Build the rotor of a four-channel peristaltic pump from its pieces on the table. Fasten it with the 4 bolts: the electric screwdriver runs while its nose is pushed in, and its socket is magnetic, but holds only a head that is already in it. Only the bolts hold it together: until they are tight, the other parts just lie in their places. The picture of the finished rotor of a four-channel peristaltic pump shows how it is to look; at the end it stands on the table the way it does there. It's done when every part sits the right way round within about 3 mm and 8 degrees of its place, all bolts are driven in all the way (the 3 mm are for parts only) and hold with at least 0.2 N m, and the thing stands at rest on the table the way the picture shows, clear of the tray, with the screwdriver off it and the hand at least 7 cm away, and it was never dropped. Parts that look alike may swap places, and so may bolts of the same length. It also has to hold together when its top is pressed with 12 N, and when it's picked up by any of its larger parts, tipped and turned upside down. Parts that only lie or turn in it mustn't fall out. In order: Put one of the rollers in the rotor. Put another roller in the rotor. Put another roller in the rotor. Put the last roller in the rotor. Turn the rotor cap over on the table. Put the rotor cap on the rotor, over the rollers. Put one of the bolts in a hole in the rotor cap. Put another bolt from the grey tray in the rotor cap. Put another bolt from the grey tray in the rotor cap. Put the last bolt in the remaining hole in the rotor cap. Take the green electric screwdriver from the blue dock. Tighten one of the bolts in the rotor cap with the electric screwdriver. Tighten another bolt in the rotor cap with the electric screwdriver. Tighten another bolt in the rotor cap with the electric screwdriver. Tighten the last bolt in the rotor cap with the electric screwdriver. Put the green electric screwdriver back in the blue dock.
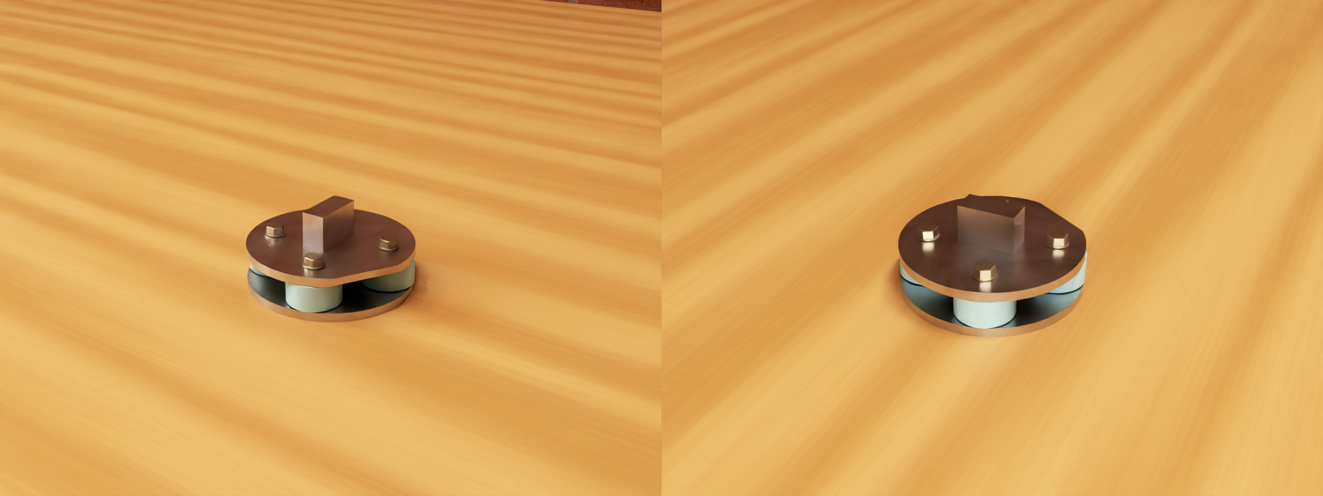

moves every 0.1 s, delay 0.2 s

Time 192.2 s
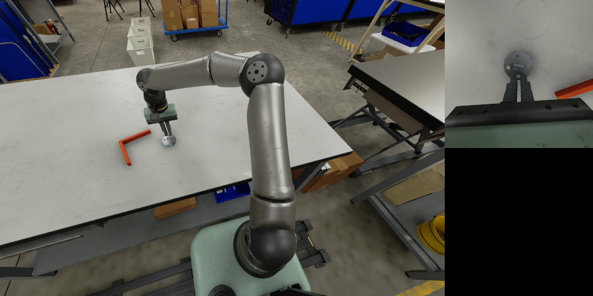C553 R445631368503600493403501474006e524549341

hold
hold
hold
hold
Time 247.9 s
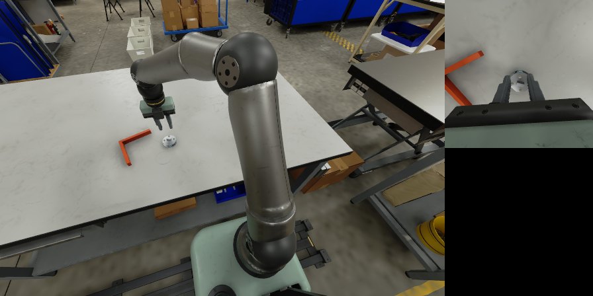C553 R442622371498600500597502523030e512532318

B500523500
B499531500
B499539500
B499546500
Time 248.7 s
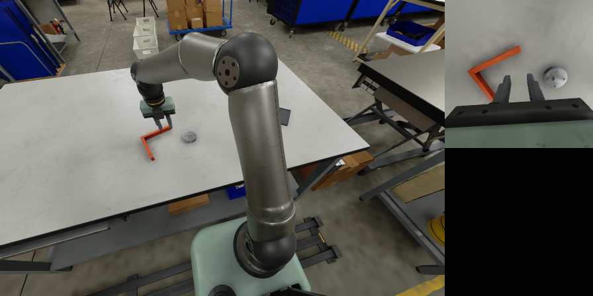C553 R442622371498600500597502523030e511532318

B499567501
B499568500
B498569500
B498568500
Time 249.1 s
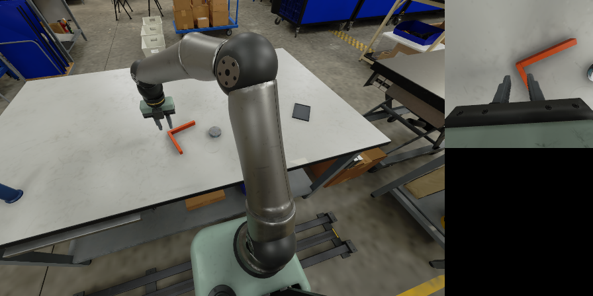C553 R442622371498600500597502523030e511532318

B499566500
B499562500
B498558500
B498552500
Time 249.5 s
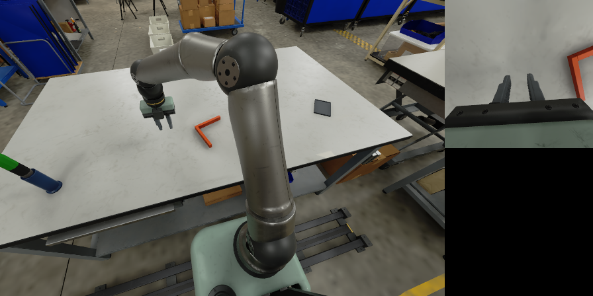C553 R442622371498600500597502523030e512532318

B499546500
B500539501
B499532501
B499524500
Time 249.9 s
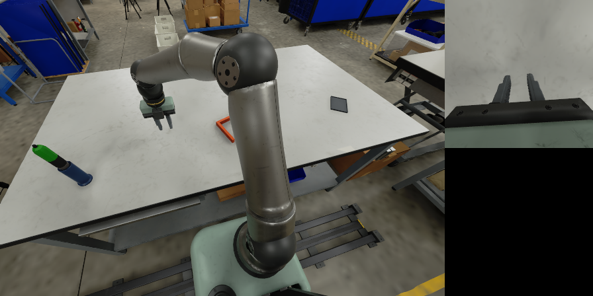C553 R442622371498600500597502523030e512532318

B500515500
hold
hold
hold
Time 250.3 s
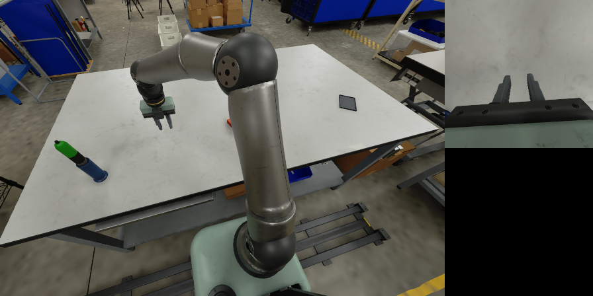C553 R443623371498600500597502523030e512532318

hold
hold
hold
hold
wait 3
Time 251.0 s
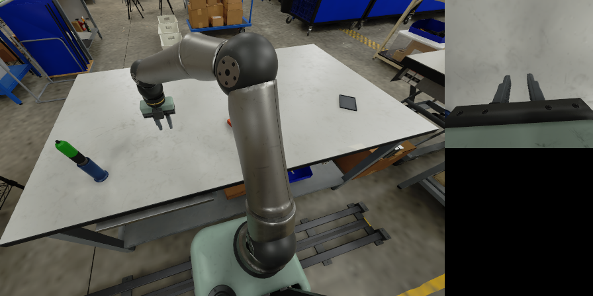C553 R442622371498600500597502523030e512532318

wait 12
R499497499
R495490498
R490483495
R485478492
R479474488
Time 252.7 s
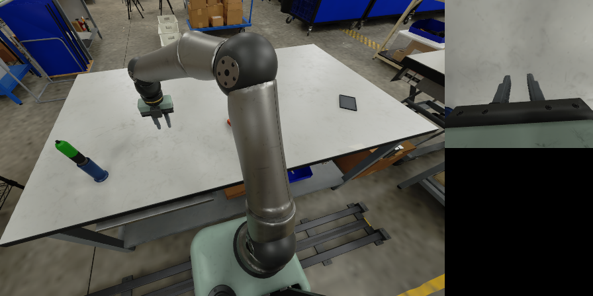C553 R441620370498600500597502523030e511532318

R472471485
R468470483500500500522
R466470481
R465471480
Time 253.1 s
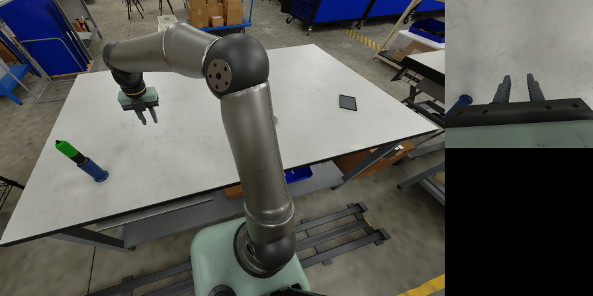C553 R431608365498600500597502523030e508531315

R464472480
R464473481
R463474479
R463477478
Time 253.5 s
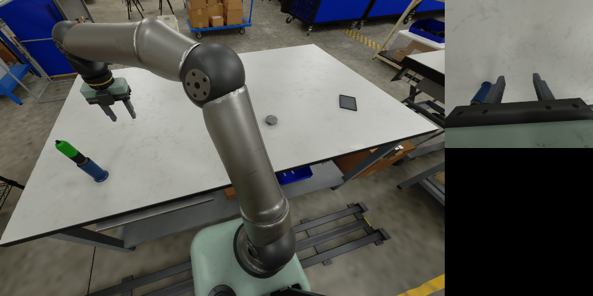C553 R415595356498600500597502523052e499534314

R463482475
R465486472
R469490468
R475492466
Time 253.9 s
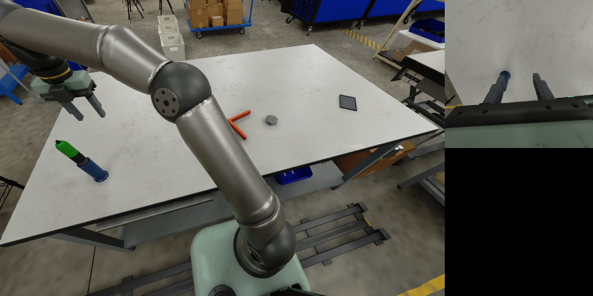C553 R399585345498600500597502523052e485540312

R482493467
R490491470
R497490473
R500492480
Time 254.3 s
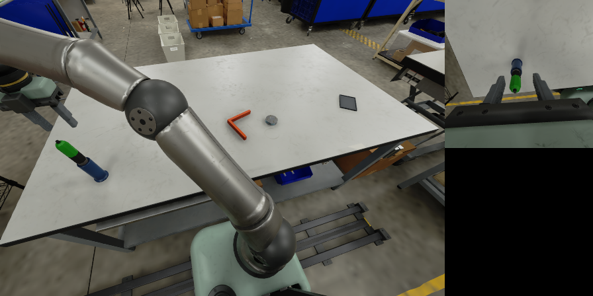C553 R389581331498600500597502523052e475544306

R500496490
hold
hold
hold
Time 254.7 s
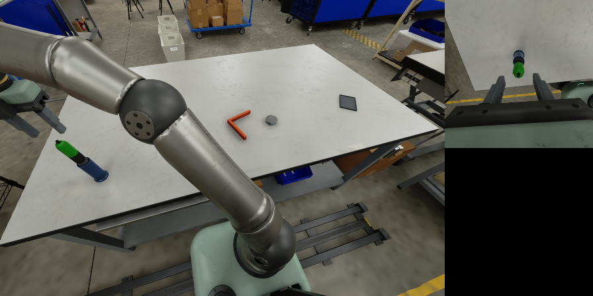C553 R389579324498600500597502523052e476542302

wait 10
R500501500500502500500
R500504500500506500500
R500507499500510500494e504499503
R500509498500514500500
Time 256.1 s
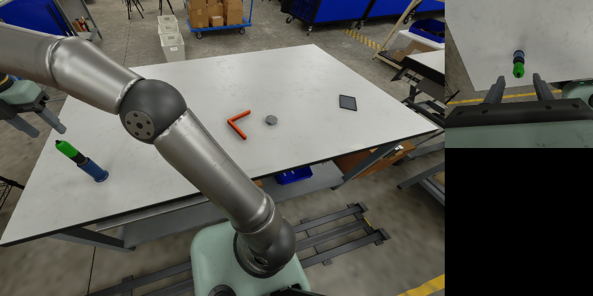C553 R389579324498600500598502521052e476542302

R500512498500515500500
R501515498500514500500
R501519500500512501494
R501524500499508501500
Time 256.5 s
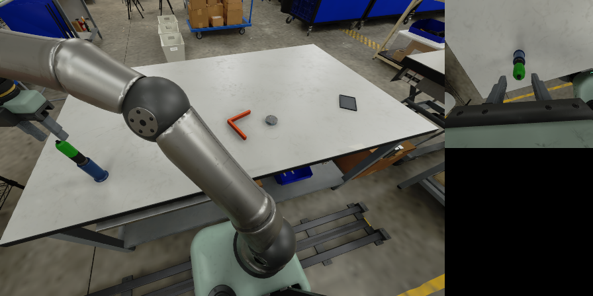C553 R389584323498600500600502501046e477541303

R500529499500505500500
R499531499
R500529499
R501524500
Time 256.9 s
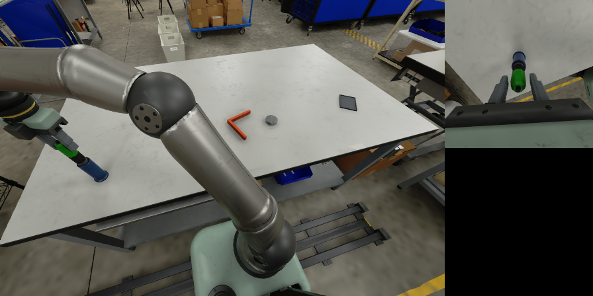C553 R389595323498600500599502489040e479539303

R500518500
R500512500
R500507500
hold
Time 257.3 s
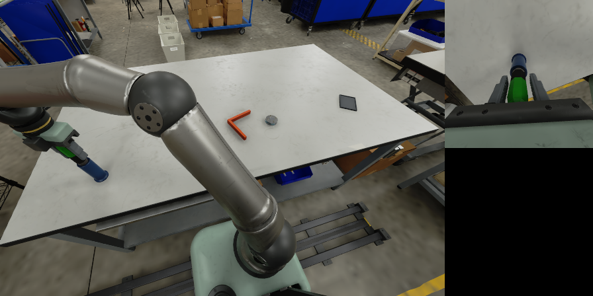C553 R389605323498600500599502489040e480539304

hold
R500500500499500500460
hold
R500500500500500500500
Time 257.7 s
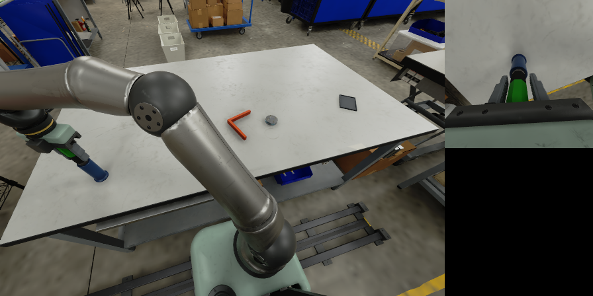C553 R390606323498600500599502489039e479540304

hold
hold
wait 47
R500493500
R500483499
